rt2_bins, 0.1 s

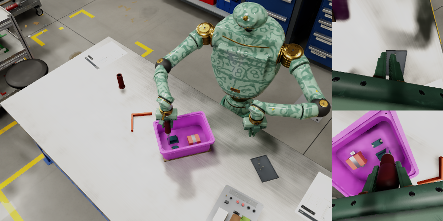R 585 -232 192, 0 0 -100, 43 -90 0, 35. L 429 189 170, 0 0 -100, -50 87 0, 8. Base. Camera 1448 302 1521, -55 -34 -76, -47 88 -6

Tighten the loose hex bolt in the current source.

0 128 128 129 128 128 128 203 128 128 128 128 128 128 234 128 128 128
